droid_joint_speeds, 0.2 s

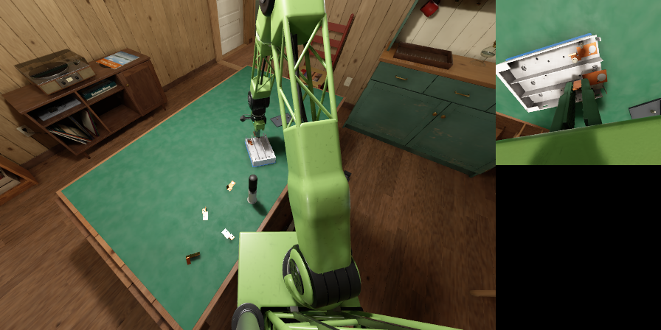R joints -12 44 117 -2 19 -89, 750 140 80, 0 -1 -100, 97 23 0, 13. Torso joints 655. Base. Head 0 54. Camera 12 194 807, 59 0 -81, 0 -100 0

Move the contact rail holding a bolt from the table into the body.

[0.00, 0.12, 0.02, -0.02, -0.14, 0.02, 1.00, 0.001, 0.000, 0.000, 0.00, 0.00, 0.00]
